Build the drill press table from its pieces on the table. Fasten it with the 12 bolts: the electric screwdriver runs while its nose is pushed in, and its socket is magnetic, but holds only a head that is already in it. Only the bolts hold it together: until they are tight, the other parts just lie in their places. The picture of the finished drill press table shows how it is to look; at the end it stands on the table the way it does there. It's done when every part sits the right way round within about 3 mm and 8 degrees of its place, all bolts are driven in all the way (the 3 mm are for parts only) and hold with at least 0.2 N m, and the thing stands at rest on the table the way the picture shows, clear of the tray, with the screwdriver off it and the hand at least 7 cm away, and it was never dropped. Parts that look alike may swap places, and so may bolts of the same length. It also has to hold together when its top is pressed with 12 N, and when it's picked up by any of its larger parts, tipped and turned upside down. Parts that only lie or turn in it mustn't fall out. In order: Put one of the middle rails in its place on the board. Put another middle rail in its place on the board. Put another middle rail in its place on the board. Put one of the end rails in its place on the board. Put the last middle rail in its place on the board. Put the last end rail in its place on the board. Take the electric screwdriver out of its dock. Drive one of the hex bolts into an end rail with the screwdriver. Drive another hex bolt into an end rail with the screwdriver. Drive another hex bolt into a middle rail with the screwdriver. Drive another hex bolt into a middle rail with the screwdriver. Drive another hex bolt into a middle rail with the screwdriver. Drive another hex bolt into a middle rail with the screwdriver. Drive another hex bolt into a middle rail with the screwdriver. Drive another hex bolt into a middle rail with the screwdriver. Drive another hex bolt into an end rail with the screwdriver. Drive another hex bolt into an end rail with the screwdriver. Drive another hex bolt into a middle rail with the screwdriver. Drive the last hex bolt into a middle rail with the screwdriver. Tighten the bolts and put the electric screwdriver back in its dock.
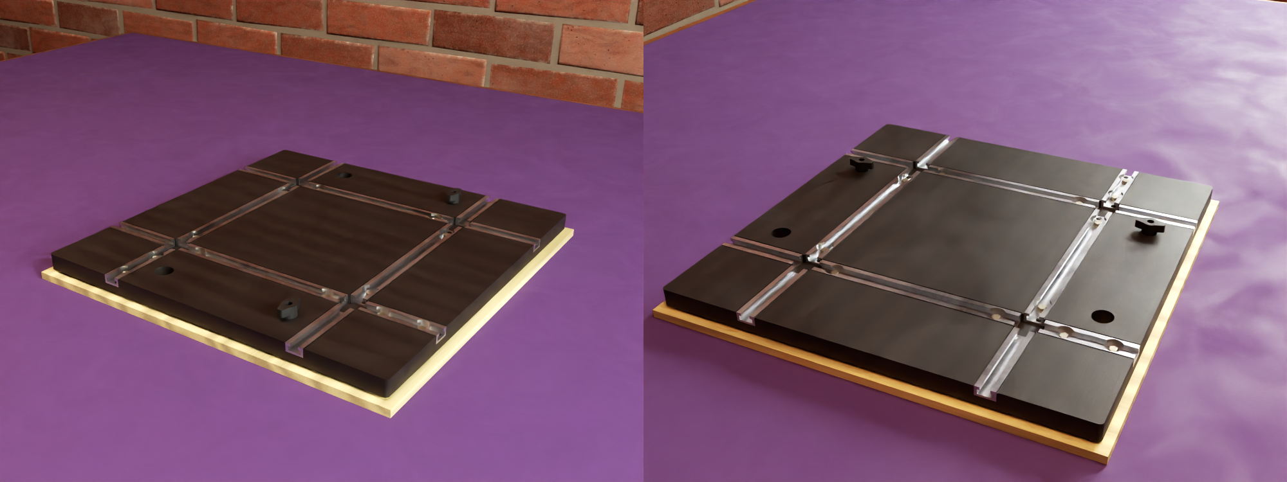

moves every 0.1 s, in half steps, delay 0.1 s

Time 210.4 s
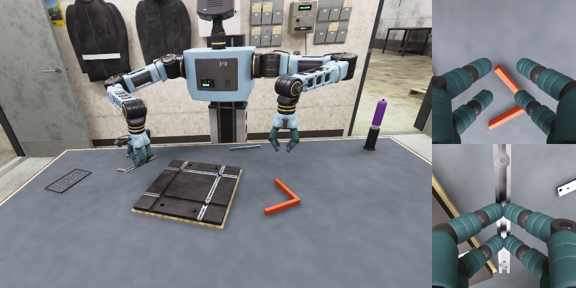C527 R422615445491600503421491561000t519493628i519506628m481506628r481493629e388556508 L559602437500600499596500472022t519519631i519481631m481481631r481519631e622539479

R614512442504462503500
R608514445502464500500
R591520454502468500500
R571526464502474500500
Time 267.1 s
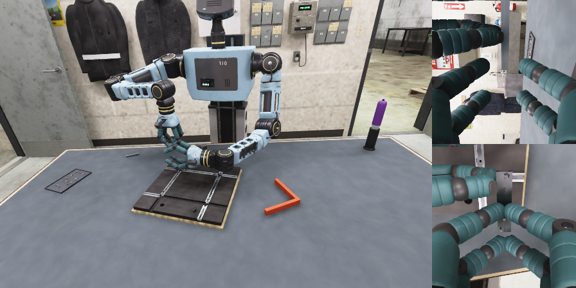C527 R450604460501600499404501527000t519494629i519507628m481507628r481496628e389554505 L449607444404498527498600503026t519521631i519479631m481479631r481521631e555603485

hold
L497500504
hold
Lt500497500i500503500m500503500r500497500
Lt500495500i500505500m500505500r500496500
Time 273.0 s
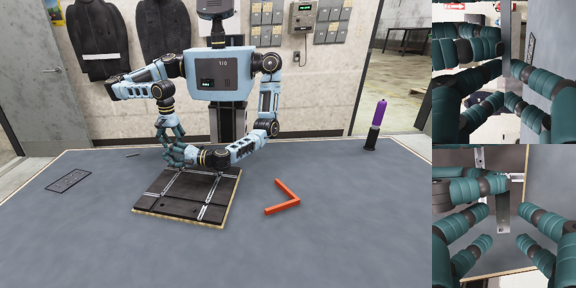C527 R450604460501600499404501527027t519478631i519521631m481521631r481479631e389554505 L447607445404498527498600503000t519510629i519494629m481495628r481505628e553603485

R502498500
R502494500
R502488502
R499480504
R490474508t500501500i500497499m500497499r500502500
R475470513t500506498i500490497m500490497r500509497 L502500500500500498500
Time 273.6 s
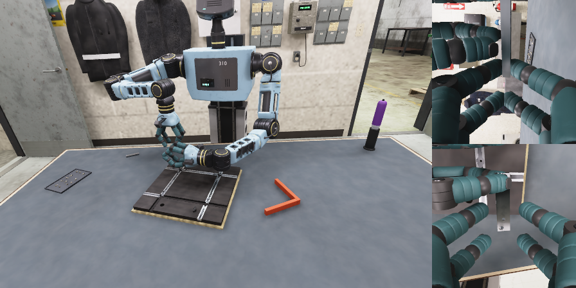C527 R450602460501600499404501527028t519478631i519522631m481522631r481478631e389554505 L447607445404498527498600503000t519510629i519494629m481495628r481505628e553603485

R456474524t500511497i500482494m500482494r500517495 L502500498497502493500
R434480533t500514496i500479492m500479492r500521492 L505500495495502485500
R414488541t500497502i500506502m500506502r500494502 L508500491492504472500
R396498546 L509500488486508460500
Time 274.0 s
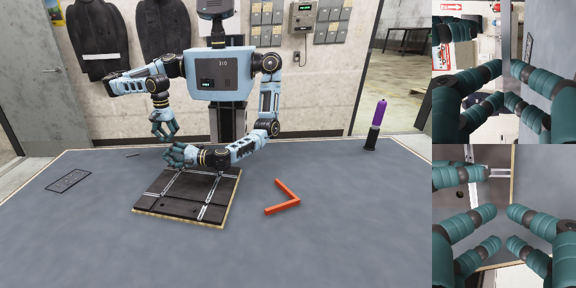C527 R443598463501600499404502527002t519488628i519507626m481507626r481493627e385551511 L448607444404501528502600502000t519510629i519494629m481495628r481505628e554603484

R387504550i500514505r500488504 L512502482482512451500
R383508551 L513504478479514444500
R389510550m500503501 L515504477476518440500
R402512547 L515504477474522439500t500484492
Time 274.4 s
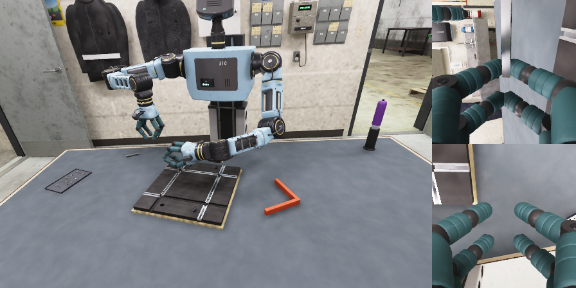C527 R425598470502600498404502527021t519481631i519518631m481518630r481481631e378547530 L449609442409528532527596492000t519509629i519494629m481495628r481505628e557598474

R420510538 L515504477471526443500
R441506528 L513504476470530447500
R461502520 L513504478469536451500
L512502480469540453500
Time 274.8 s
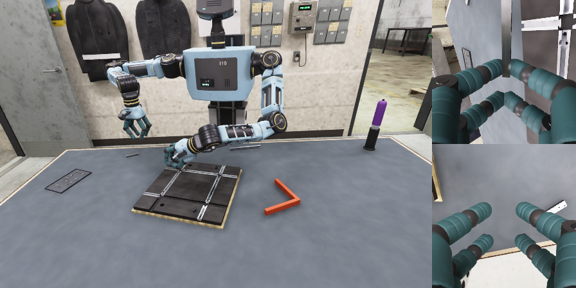C527 R411600477502600499404502527022t519481631i519519631m481519631r481481631e377543546 L452611438429560536553580472000t519509629i519494629m481495628r481505628e553588461

L512502482466542456500
L512502484465544460500
L512504484465546464500
L512504484462548467500
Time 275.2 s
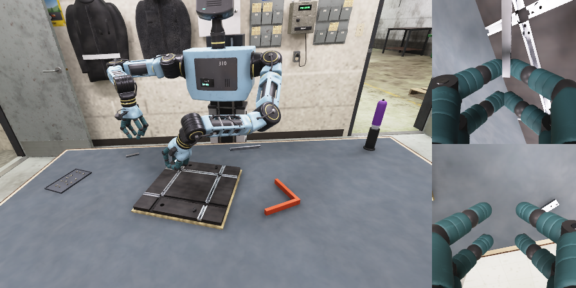C527 R408600478501600499404502527022t519481631i519519631m481519631r481481631e378542548 L454613435456582537561557445000t519509629i519494629m481495628r481505628e543576454

L512504484461552471500
L511504486461554473500
L511506486460556477500
L511506486461558482500
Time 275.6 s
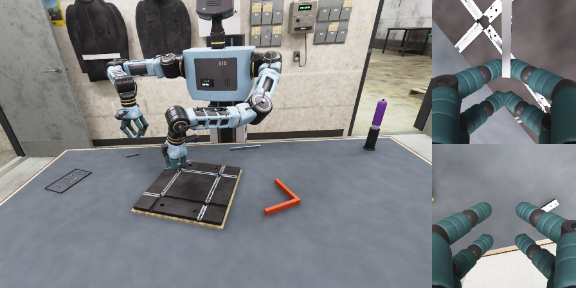C527 R408600478501600499404501527022t519481631i519519631m481519631r481481631e378542548 L456614431480594527549533419000t519509629i519494629m481495628r481505628e535568452

L511508486464562486500
L512508484468564489500
L514510482473566492500
L516514481481564494500
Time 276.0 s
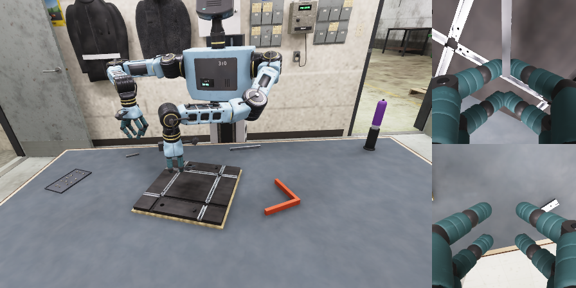C527 R408600478501600499404502527022t519481631i519519631m481519631r481481631e378542548 L458616428496599510519511402000t519509629i519494629m481495628r481505628e531564452

L516520483488560498500
L513524484494552499500
L510530490496540499500
L509532494498526500500
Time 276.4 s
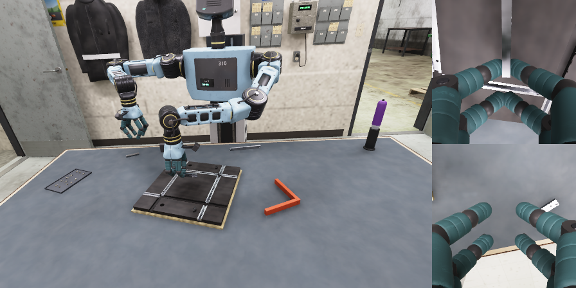C527 R408600478501600499404502527022t519481631i519519631m481519631r481481631e378542548 L461619424500600502484502401000t519509629i519494629m481495628r481505628e532563451

L507530497498514500500
L504526499
L504518501500502502500
L502510502
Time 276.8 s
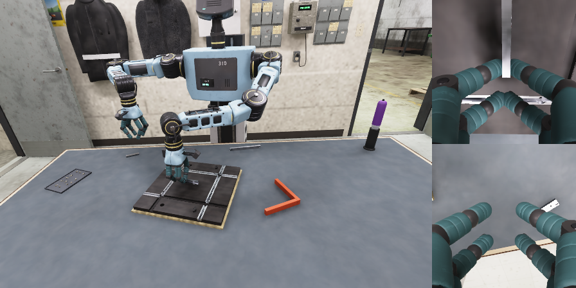C527 R408600478501600499404502527022t519481631i519519631m481519631r481481631e378542548 L461624423501600501472501404000t519509629i519494629m481495628r481505628e532565452

hold
hold
L502498502500500500500
hold
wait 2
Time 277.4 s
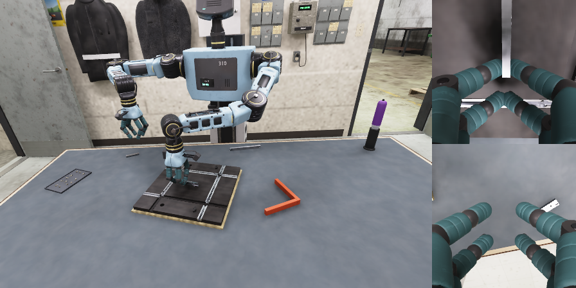C527 R408600478501600499404502527022t519481631i519519631m481519631r481481631e378542548 L461626423500600501472501404000t519509629i519494629m481495628r481505628e532565452

hold
hold
hold
L504500501
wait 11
Li500524484
hold
hold
hold
hold
hold
hold
hold
hold
L504500503
L504504503
L504506503
L504508501
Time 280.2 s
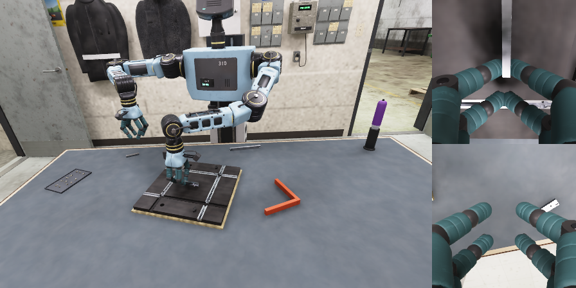C527 R408600478501600499404502527022t519481631i519519631m481519631r481481631e378542548 L461626423500600501472501404000t519509629i519494628m481495628r481505628e532566452

L502508502
L502508502
L502506502
L502506502
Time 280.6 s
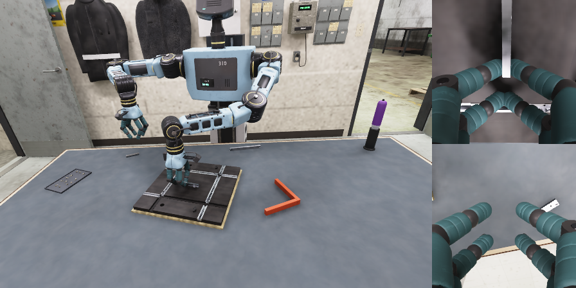C527 R408600478501600499404502527022t519481631i519519631m481519631r481481631e378542548 L462628423500600501472501404000t519509629i519494628m481495628r481505628e532566452

L502508502
L502498500t500488495i500519489m500518490r500482490
Lt500496499i500507497m500506497r500494497
Lt500501500i500499500m500499500r500501500
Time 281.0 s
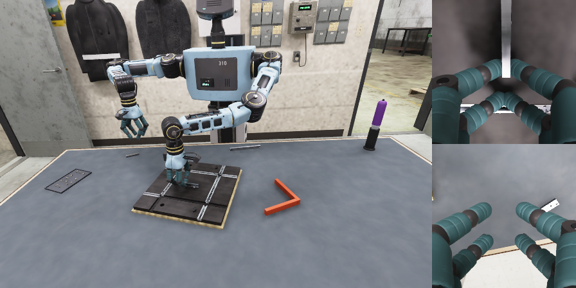C527 R408600478501600499404502527022t519481631i519519631m481519631r481481631e378542548 L461628423500600501472501404000t519509629i519494629m481495628r481505628e532566453

Lt500502500i500498500m500498500r500502500
hold
L504500503
Lt500504500i500495500m500495500r500505500
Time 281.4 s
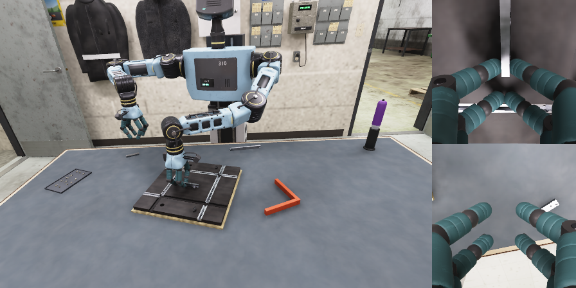C527 R408600478501600499404502527022t519481631i519519631m481519631r481481631e378542548 L461628423500600501472501404004t519511629i519491629m481493629r481508629e532566453

L502498502t500508501i500491501m500491501r500508501
L502496502t500510502i500491502m500490502r500509502
L502494502t500510502r500507502
L504494501t500508501m500495501
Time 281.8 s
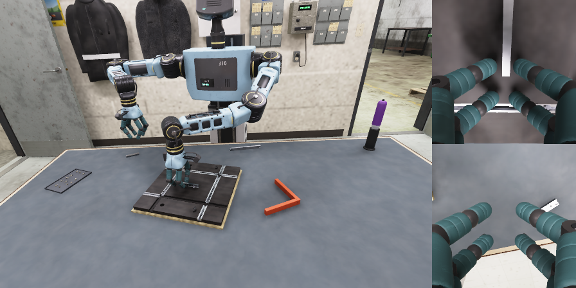C527 R408600478501600499404502527022t519481631i519519631m481519631r481481631e378542548 L461628424500600501472501404017t519518630i519484630m481486630r481514629e532566452

L504494501t500505501r500503501
Lt500498500i500499500
Lt500495500i500499500
hold
